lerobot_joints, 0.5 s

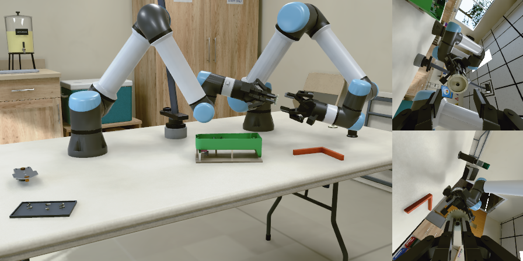R joints 57 37 113 225 96 66, 352 234 199, 62 75 -25, -19 45 87, 12. L joints -22 35 105 32 63 -74, 394 293 182, -62 -74 25, 46 -8 88, 58. Camera 1699 -909 452, -84 50 -21, 51 86 0
{"right_j1.pos": 57.3, "right_j2.pos": 37.1, "right_j3.pos": 113.0, "right_j4.pos": 225.4, "right_j5.pos": 96.4, "right_j6.pos": 66.0, "right_grip.pos": 14, "left_j1.pos": -22.2, "left_j2.pos": 34.5, "left_j3.pos": 104.6, "left_j4.pos": 32.4, "left_j5.pos": 62.6, "left_j6.pos": -73.6, "left_grip.pos": 68}

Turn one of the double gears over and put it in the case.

{"right_j1.pos": 57.3, "right_j2.pos": 37.1, "right_j3.pos": 113.0, "right_j4.pos": 225.4, "right_j5.pos": 96.4, "right_j6.pos": 66.0, "right_grip.pos": 0, "left_j1.pos": -20.8, "left_j2.pos": 32.4, "left_j3.pos": 107.3, "left_j4.pos": 32.9, "left_j5.pos": 61.1, "left_j6.pos": -73.9, "left_grip.pos": 68}
